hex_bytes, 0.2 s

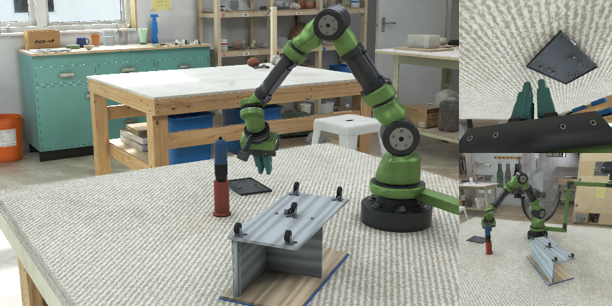R 92 467 1786, 18 85 49, -94 0 34, 12. Camera 540, 0 23 97, 100 2 0

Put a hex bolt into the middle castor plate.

8028609558527C2846DEF
